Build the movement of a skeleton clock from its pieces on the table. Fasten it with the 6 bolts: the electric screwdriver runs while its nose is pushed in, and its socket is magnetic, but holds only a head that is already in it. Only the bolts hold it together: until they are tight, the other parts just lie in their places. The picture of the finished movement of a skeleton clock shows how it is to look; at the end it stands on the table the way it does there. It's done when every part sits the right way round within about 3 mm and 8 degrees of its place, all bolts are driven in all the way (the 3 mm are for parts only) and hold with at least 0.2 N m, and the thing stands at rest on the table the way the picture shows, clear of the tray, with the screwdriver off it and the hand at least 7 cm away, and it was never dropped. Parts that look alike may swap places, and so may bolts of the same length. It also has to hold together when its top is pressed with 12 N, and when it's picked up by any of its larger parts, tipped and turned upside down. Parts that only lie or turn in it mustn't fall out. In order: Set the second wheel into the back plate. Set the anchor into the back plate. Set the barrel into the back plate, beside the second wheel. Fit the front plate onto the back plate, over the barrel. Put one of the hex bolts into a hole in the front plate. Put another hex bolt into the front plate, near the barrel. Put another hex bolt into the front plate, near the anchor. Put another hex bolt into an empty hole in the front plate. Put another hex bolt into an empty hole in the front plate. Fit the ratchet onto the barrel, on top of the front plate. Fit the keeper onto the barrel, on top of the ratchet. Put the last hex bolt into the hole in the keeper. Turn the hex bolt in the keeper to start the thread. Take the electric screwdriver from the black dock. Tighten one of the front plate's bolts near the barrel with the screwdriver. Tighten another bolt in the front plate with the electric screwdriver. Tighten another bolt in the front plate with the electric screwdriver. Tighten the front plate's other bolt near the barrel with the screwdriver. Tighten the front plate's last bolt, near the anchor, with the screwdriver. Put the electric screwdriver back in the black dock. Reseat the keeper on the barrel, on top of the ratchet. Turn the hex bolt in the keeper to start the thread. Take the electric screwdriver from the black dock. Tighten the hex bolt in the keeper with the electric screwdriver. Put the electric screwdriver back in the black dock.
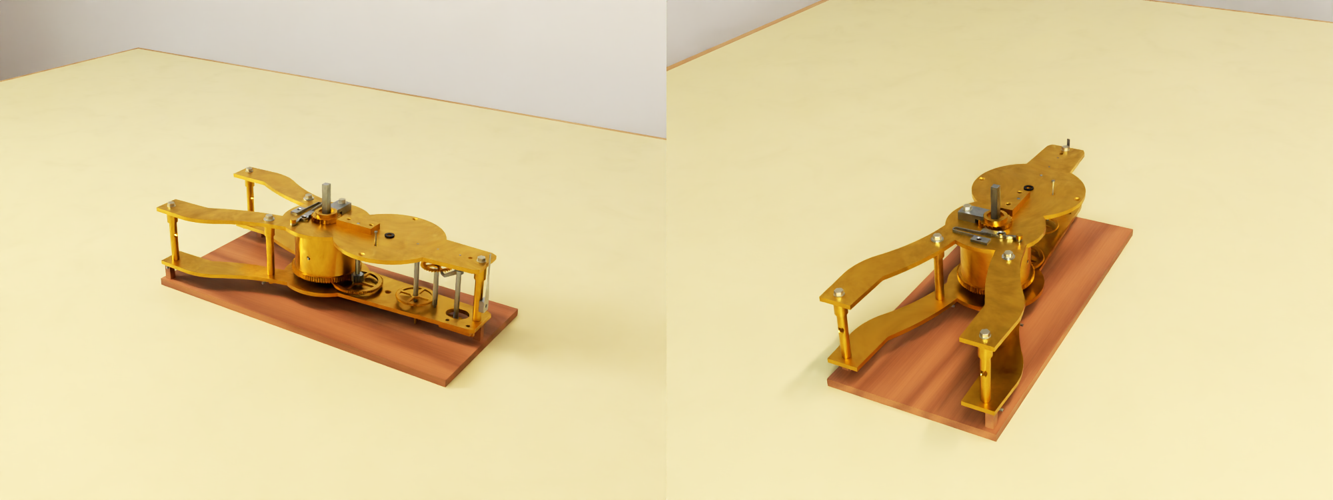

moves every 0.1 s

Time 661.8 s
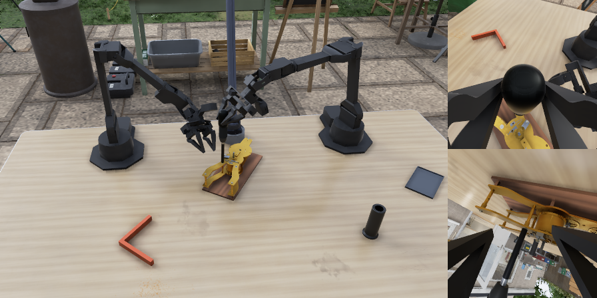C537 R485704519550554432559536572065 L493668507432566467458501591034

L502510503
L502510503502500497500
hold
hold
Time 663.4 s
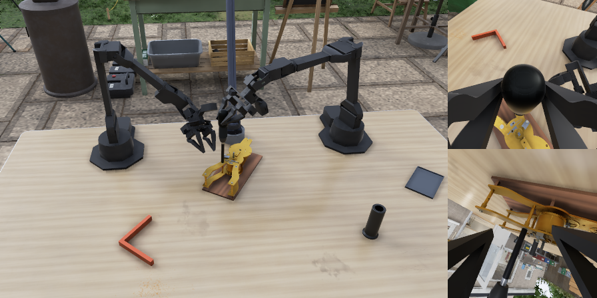C537 R485704519550554432559536572065 L493668507432566467457501590034

hold
hold
hold
hold
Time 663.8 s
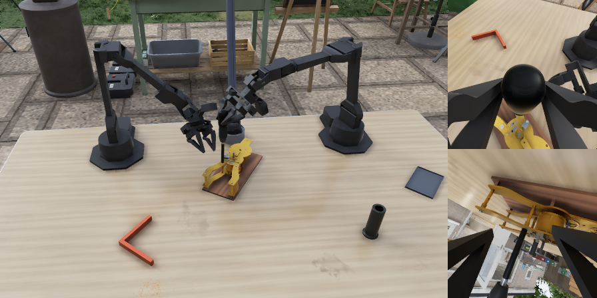C537 R485704519550554432559536572065 L493668507432566467457501590034

hold
hold
hold
hold
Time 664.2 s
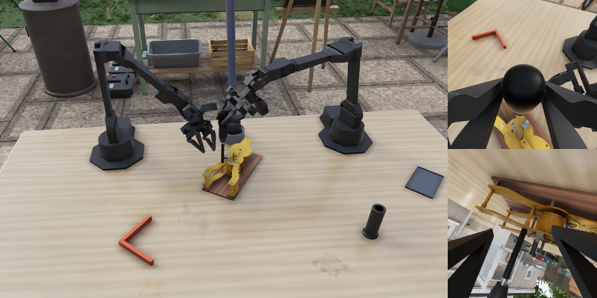C537 R485704519550554432559536572065 L493668507432566467457501590034

hold
hold
hold
hold
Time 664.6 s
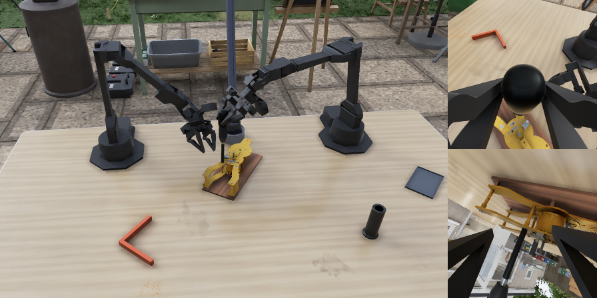C537 R485704519550554432559536572065 L493668507432566467457501590034

hold
hold
hold
hold
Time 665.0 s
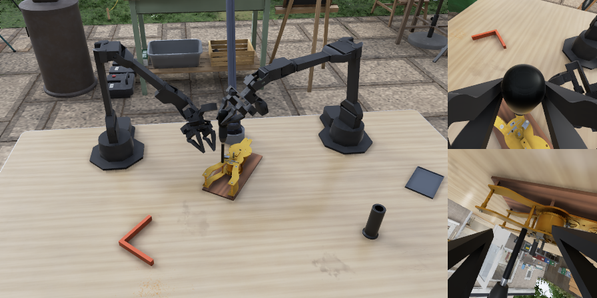C537 R485704519550554432559536572065 L493668507432566467457501590034

hold
hold
hold
hold
